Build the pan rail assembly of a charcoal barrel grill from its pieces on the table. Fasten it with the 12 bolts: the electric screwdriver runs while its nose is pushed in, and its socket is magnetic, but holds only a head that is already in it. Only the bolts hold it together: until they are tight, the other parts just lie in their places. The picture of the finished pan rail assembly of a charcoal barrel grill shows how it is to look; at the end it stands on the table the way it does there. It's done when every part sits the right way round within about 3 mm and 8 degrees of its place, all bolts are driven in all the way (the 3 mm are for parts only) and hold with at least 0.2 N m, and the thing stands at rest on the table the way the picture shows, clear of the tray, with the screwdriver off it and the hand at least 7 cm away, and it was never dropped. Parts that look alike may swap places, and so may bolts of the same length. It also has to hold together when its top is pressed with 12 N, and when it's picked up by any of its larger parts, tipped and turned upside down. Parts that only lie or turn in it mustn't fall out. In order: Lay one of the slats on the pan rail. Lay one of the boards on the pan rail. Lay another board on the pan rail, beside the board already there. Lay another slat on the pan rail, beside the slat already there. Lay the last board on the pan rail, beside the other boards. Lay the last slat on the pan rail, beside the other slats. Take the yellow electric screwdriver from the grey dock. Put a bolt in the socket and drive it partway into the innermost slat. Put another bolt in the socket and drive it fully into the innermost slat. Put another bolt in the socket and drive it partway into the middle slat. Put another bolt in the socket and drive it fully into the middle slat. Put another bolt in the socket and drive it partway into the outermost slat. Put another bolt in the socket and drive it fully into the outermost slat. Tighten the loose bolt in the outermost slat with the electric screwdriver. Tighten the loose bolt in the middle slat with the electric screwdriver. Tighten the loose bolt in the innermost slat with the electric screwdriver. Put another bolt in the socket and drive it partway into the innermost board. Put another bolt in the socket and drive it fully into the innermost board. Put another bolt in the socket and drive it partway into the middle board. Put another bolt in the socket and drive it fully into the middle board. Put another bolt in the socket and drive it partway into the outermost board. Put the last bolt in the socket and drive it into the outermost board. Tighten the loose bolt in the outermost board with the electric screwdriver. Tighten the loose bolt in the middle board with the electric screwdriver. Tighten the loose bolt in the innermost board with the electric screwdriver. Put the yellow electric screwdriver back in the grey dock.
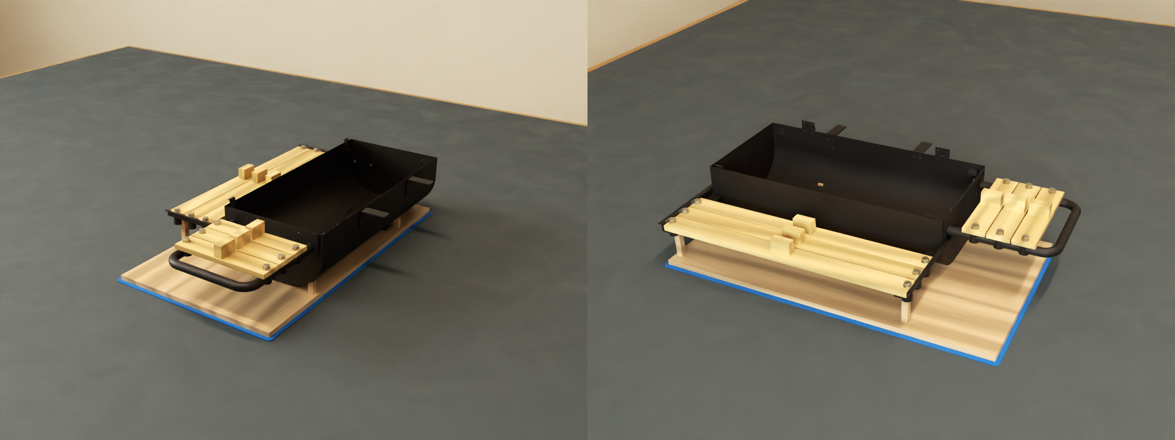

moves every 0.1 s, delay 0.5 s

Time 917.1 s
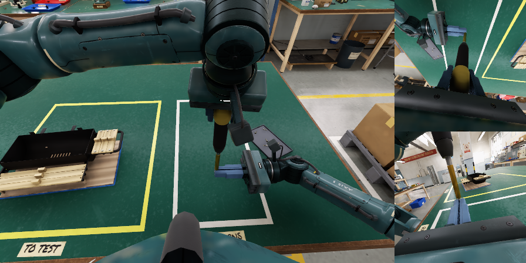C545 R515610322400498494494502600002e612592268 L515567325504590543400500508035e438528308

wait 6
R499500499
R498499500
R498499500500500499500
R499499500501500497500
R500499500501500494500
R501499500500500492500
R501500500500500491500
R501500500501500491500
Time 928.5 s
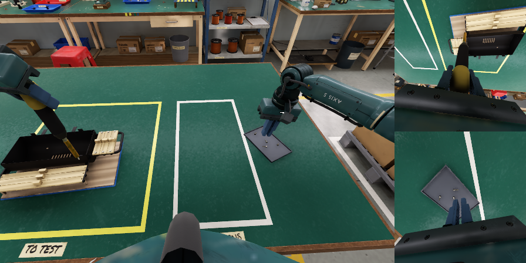C545 R562619366490600502401491496007e604561301 L419565332505590543401500512035e372540255

hold
hold
hold
hold
hold
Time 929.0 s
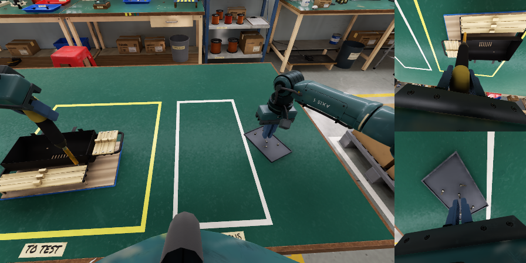C545 R564626369498600504401498488007e601562303 L415574332504590543400500508035e371542250

hold
hold
hold
hold
hold
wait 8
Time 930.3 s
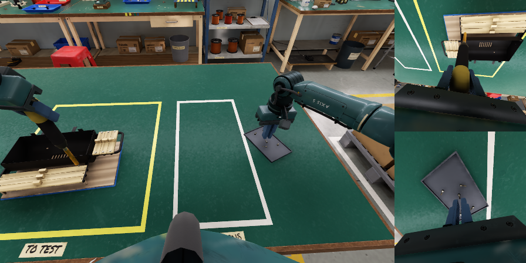C545 R564626369498600504401498488007e600562303 L415574332504590543400500509035e371542250

hold
hold
hold
hold
hold
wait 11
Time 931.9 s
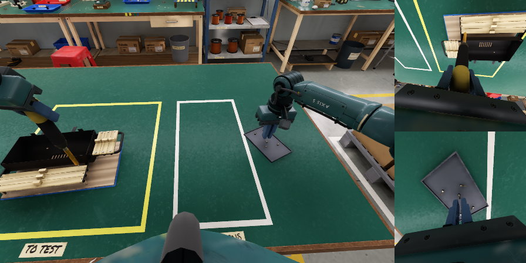C545 R564626369498600504401498488007e600562303 L415574332504590543400500509035e371542250

hold
hold
hold
hold
hold
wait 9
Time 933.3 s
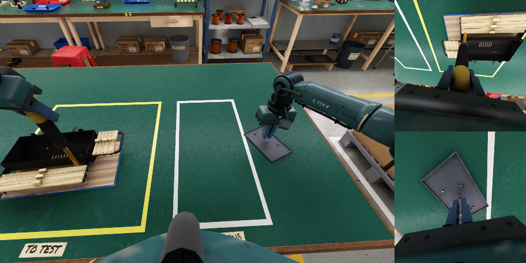C545 R564626369498600504401498488007e600562303 L415574332504590543400500509035e371542250

hold
hold
hold
hold
hold
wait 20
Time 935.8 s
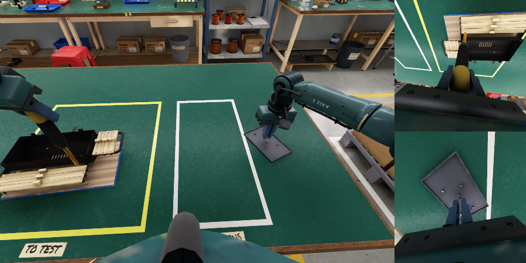C545 R564626369498600504401498488007e600562303 L415574332504590543400500509035e371542250

hold
hold
hold
hold
hold
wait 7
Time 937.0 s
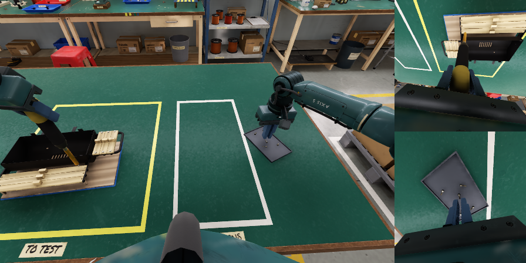C545 R564626369498600504401498488007e600562303 L415574332504590543400500509035e371542250

hold
hold
hold
hold
hold
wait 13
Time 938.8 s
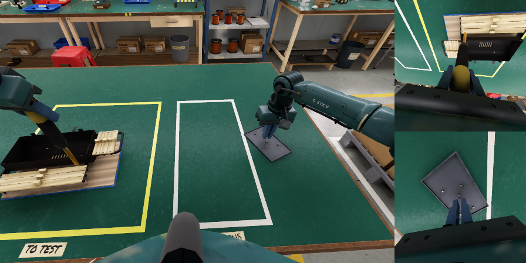C545 R564626369498600504401498488007e600562303 L415574332504590543400500509035e371542250

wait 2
L502500500
L505501501
L506501501
L505501501
L505502501
L504502501
L502502500
L500501500
L500501499
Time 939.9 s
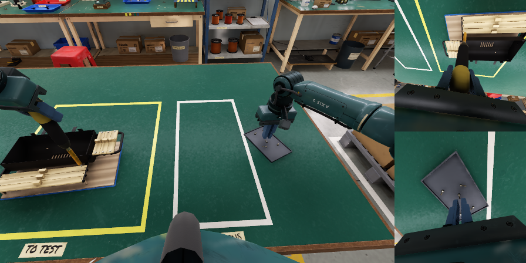C545 R564627369498600504401498488007e600562303 L417575333504590543400500508035e371542251

L500501500
L501502500
hold
L500499500
hold
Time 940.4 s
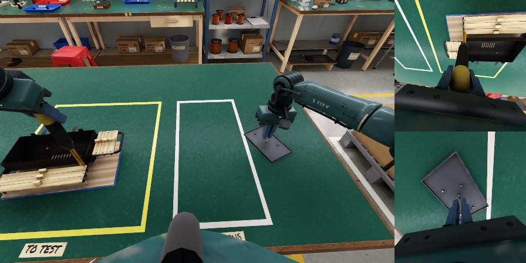C545 R564626369498600504401498488007e600562303 L418576333504590543400500508035e372543252

hold
hold
hold
hold
hold
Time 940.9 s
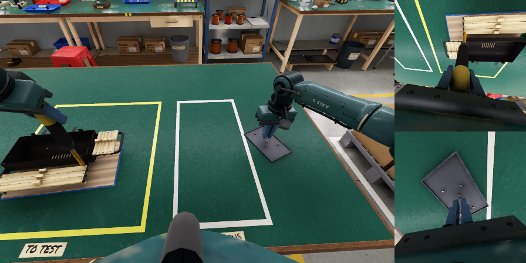C545 R564627369498600504401498488007e600562303 L418576333504590543400500509035e372543252

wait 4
L501499499
L501498499
hold
L500499500
L500500500
L500501499
L500501499
L500502499
L500499500500500500500
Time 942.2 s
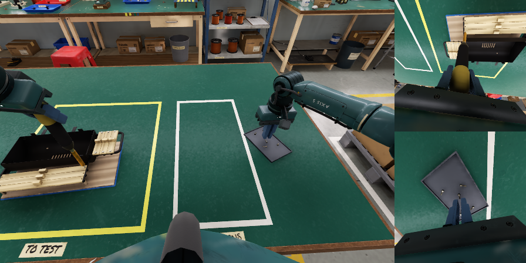C545 R564626369498600504401498488007e600562303 L419576333504590543400500508035e372543252

hold
hold
hold
hold
hold
hold
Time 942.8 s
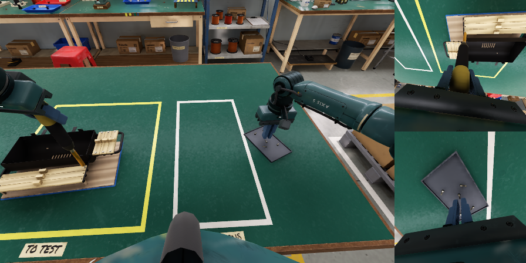C545 R564627369498600504401498488007e600562303 L419576333504590544400500509035e371543252

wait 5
L500498499
hold
L500499499
L500501499
L500502500
L500501500
L500500500
L500500499
L499500499
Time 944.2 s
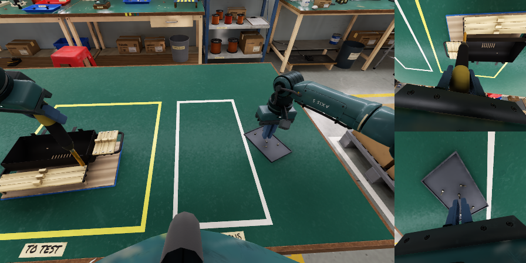C545 R564626369498600504401498488007e600562303 L419576333504590544400500509035e371543252

L499500499
L500500499
L501501499499499501500
L501502499
L500501500500500501500
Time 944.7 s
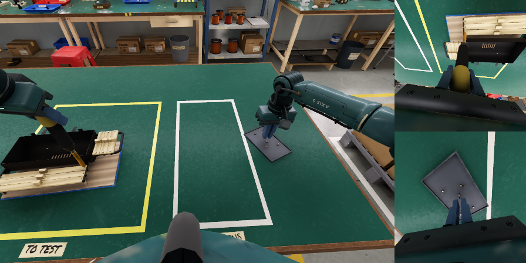C545 R564626369498600504401498488007e600562303 L419577333504590544400500509035e371543251

L500501500
L500502500
L500499500
hold
hold
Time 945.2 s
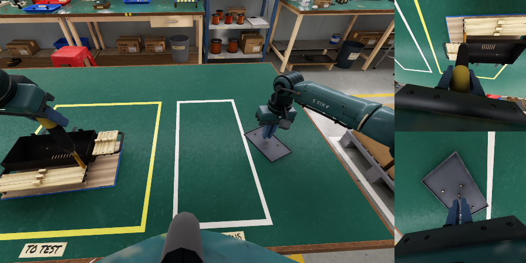C545 R564627369498600504401498488007e600562303 L419578332503590543400500508035e371543252

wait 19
L500500500
L499500501
L499500502
L498500503
L498500501
hold
L499500498
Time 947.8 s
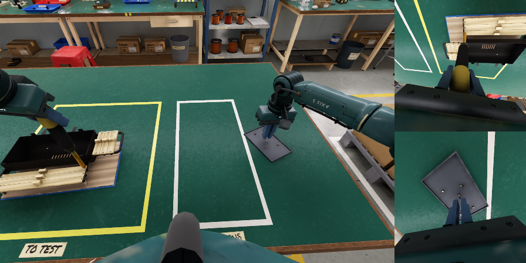C545 R564626369498600504401498488007e600562303 L419578333503590543400500508035e371543252

L501500498
L501500498
L501500498
L500500498
L500500498
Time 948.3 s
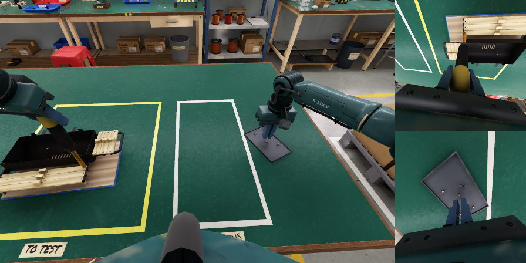C545 R564626369498600504401498488007e600562303 L418578333504590543400501508035e371544252

hold
hold
hold
hold
hold
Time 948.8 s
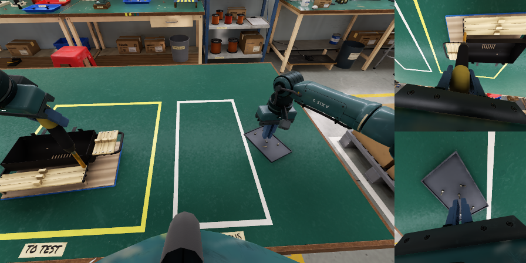C545 R564627369498600504401498488007e600562303 L419578332503590544400500508035e371543251

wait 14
L499500500
L499500501
hold
L499500502
hold
L499500502
L499500502
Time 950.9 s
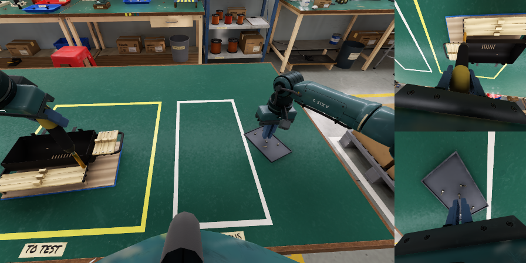C545 R564626369498600504401498488007e600562303 L419578332503590544400500508035e371543251

L499500502
hold
hold
hold
hold
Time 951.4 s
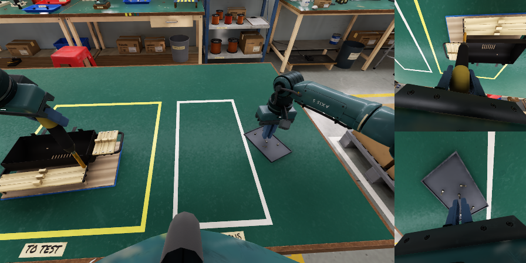C545 R564626369498600504401498488007e600562303 L419578333504590543400500508035e371544252

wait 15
L500500500
L501500500
L502500499
hold
L500500498
hold
L500500498
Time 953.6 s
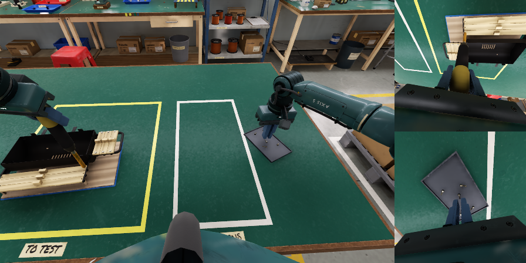C545 R564626369498600504401498488007e600562303 L418578333504590543400500508035e372544252

L500500498
L500500498
hold
hold
hold
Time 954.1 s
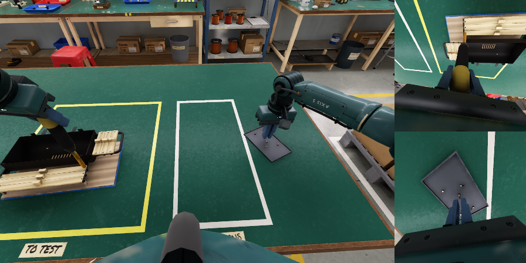C545 R564626369498600504401498488007e600562303 L419578333503590544400500508035e371544252

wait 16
L499500500
hold
L499500501
L499500501
L499500502
L499500502
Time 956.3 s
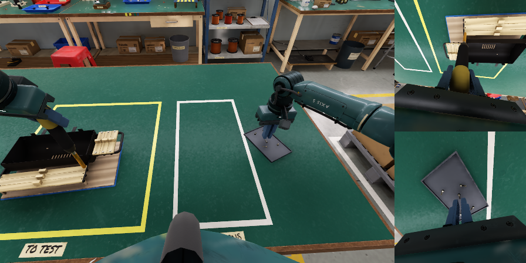C545 R564626369498600504401498488007e600562303 L419578332503590544400500508035e371544251

L499500502
L499500502
hold
hold
hold
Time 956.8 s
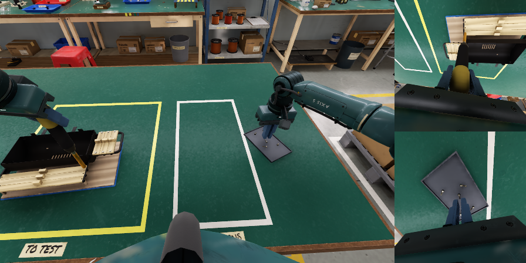C545 R564626369498600504401498488007e600562303 L419578333504590543400500508035e371544252

hold
hold
hold
hold
hold
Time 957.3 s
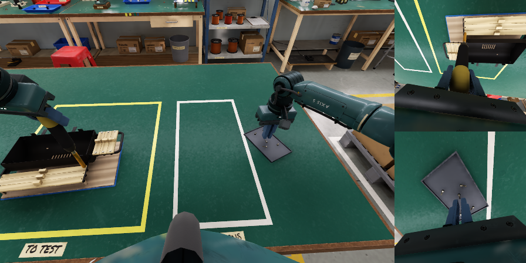C545 R564626369498600504401498488007e600562303 L419578333504590543400500508035e372544252

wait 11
L499500500
L498500500
L498500499
L498500498
L499500498
L499500498
L499500498
L500500498
L500500498
hold
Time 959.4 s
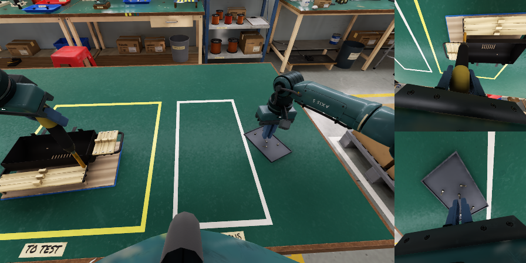C545 R564626369498600504401498488007e600562303 L418578333504590543400501508035e371544251

hold
hold
hold
hold
hold
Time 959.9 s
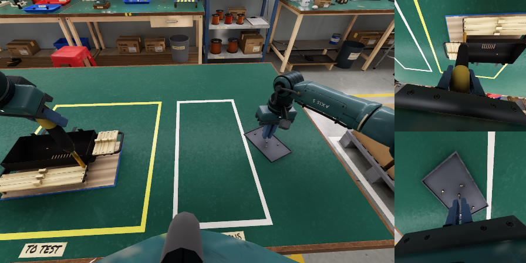C545 R564626369498600504401498488007e600562303 L418578332504590544400500508035e371544250

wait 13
L500502499
L501505500
L502506500
hold
hold
hold
hold
hold
L500502500
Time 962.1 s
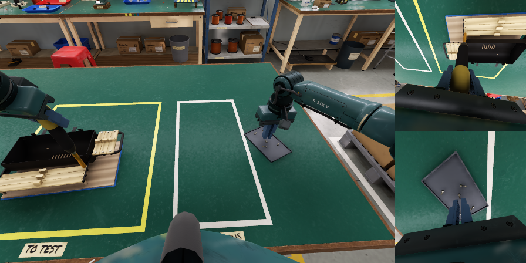C545 R564626369498600504401498488007e600562303 L419579332503590544400500508035e371544251

L500500499
L500499499
hold
hold
hold
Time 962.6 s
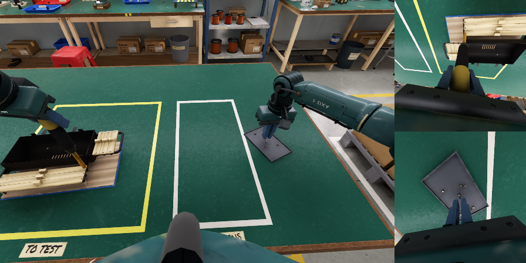C545 R564627369498600504401498488007e600562303 L419579332503590544400500508035e371544251

hold
hold
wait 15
L500503499
L500505499
L500505499
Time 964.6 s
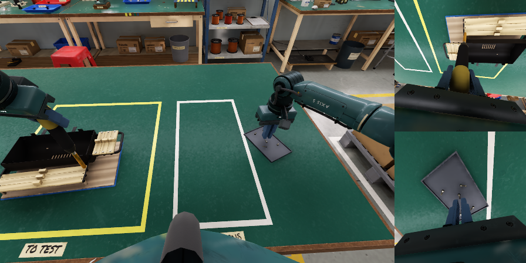C545 R564626369498600504401498488007e600562303 L419578332503590544400500508035e371544251

hold
hold
hold
hold
hold
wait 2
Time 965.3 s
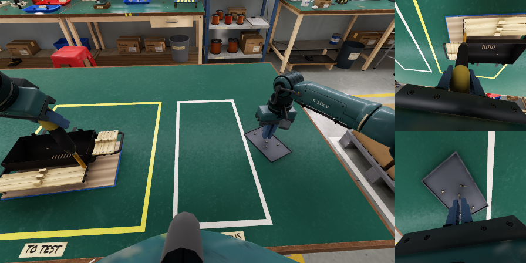C545 R564626369498600504401498488007e600562303 L419579332503590544400499508035e371544251

hold
hold
hold
hold
hold
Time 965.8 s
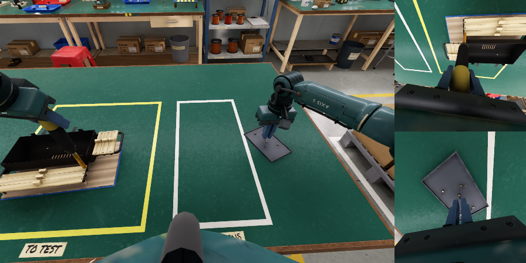C545 R564626369498600504401498488007e600562303 L419579332503590544400499508035e371544251

hold
hold
hold
hold
hold
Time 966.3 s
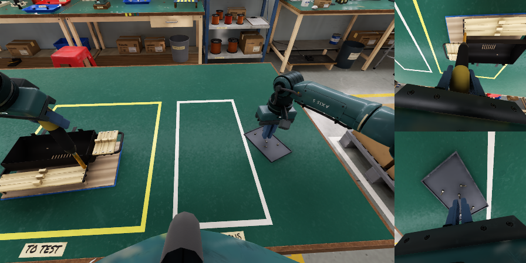C545 R564626369498600504401498488007e600562303 L419579332503590544400499508035e371544251

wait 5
R500502500500502500500
R500504500500505500500
R500505500500506500500
R500505500500506500500
R500504500500505500500
R500504500
R500503500500501500500
R500504500
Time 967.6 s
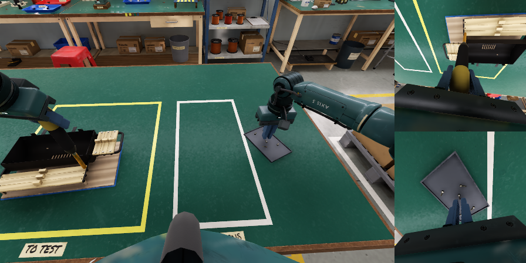C545 R564627369498600504400498491007e600563303 L419579332503590544400499508035e371544251

R500504500
R500503500
R500503501
R500503501
R500500500 L500499500500500500500
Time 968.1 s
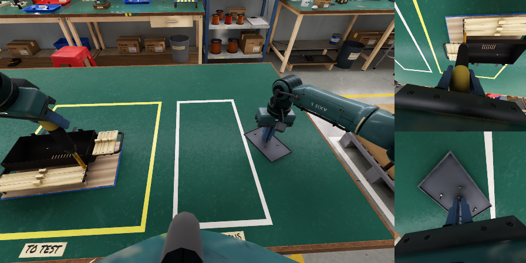C545 R564629369498600504400498498007e600564303 L419579332503590544400499508035e371544251

hold
hold
hold
hold
hold
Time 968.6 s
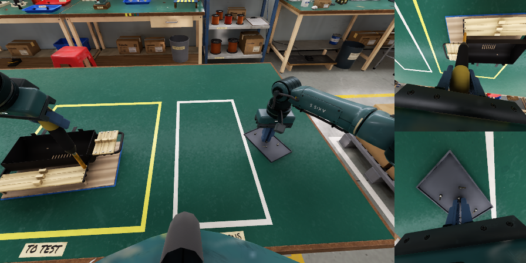C545 R564631369498600504400498498007e599564303 L419579332503589545400499508035e371544251

hold
hold
hold
hold
R500500500500500500493
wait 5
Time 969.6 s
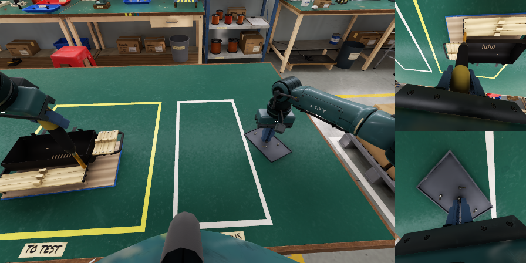C545 R564631369498600504400498498007e600564303 L419579332503590544400499508035e371544251

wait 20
R500499500 L500500500
R500494501 L500493500
R500486500500501500500 L500483500
R495481494498505505500 L499471501
R489482488496511512500 L500467501
R483488480494517518500 L511471500
R477494475493521523500 L526479498
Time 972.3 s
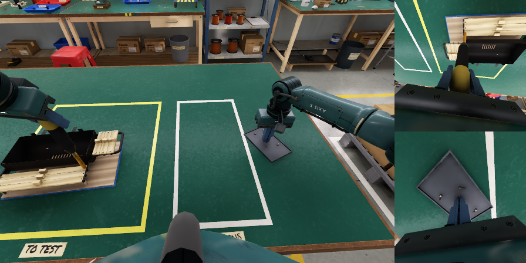C545 R564630369498600504400498498002e600564303 L419579332503590544400499508035e371544251

R475497473491522525500 L541488497
R474498473489522526500 L550495497
R474497474487522526500 L554499496e520497540
R474497474486521526500 L555501494
R475496473484520525500 L555500493
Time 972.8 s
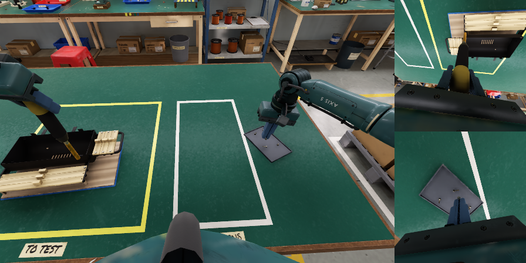C545 R560623365484599500402484513002e604563300 L420567332503590544400500508035e372542255

R476496473482518525500 L555500493
R476494474480516525500 L554499495
R476493475478515525500 L554498496e541491538
R477493474477513524500e502517481 L554498496
R477493474476510524500 L554498494e543480529
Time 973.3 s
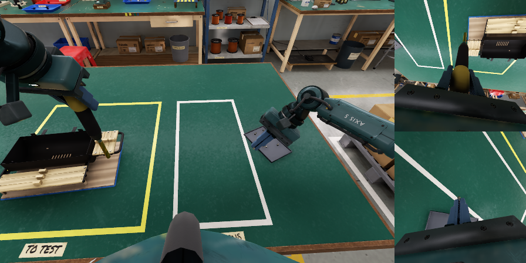C545 R547621351442581496430453554002e614570288 L445564331503590544400499508035e381541274

R478494473475508524500e498523483 L554500494e545478524
R479491475475507524500 L555497495
R481495476476505522500 L555501494
R483493481480504520500 L553498495
R482496485486503514500 L549500494
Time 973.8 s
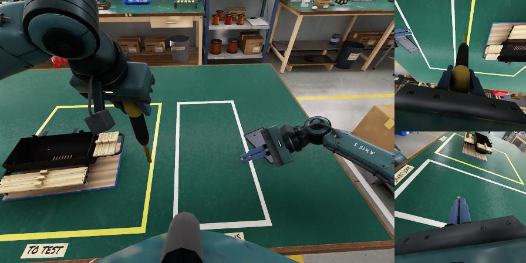C545 R535618338412547493472459587002e617578277 L473565328503590544400499508035e401539295

R481497490491502509500 L543501495
R482498495 L528506497501500500500
R485499497 L513512498
R491500499 L503510499
hold
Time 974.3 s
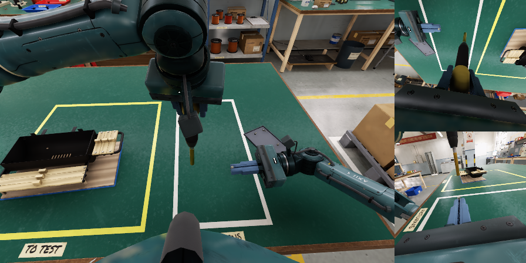C545 R525614326400506493492494600002e615588268 L502564326502590544400499508035e427531306

R500500500
hold
hold
hold
hold
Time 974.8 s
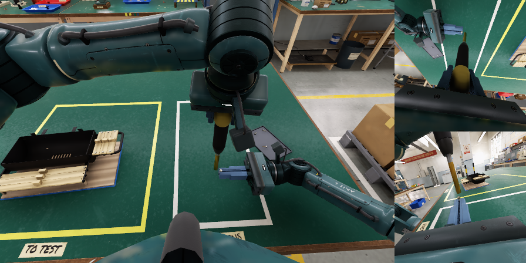C545 R518613323400497494494502600002e612592267 L515568325502589545400499508035e439532309

hold
hold
hold
hold
hold
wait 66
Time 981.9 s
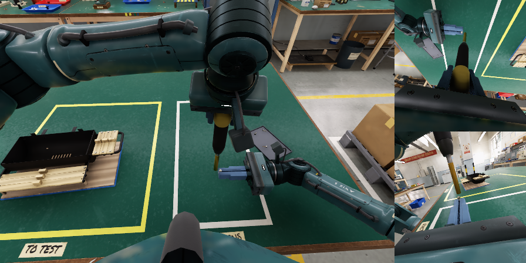C545 R518613323400497494494501600002e612592267 L515568325502589545400499508035e439532309

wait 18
R499500500
R497500500
R495500500
R495500500
R496499500
R496498501
hold
R499498500
R500498499
R500497499
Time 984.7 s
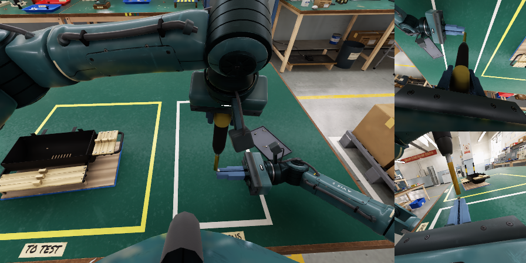C545 R516613323400497494494502600002e611593268 L515568325502589545400499508035e439532309

hold
R500500500 L500499500
R500500500
hold
hold
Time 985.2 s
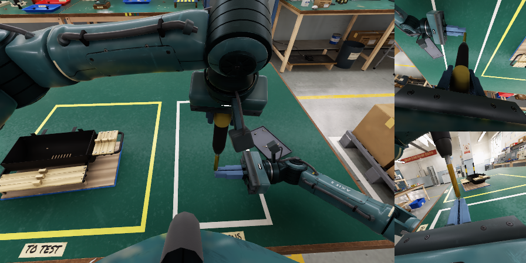C545 R515612323400498494494501600002e611593268 L515568325502589545400499508035e439532309

R500500500
hold
hold
hold
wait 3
R499499500
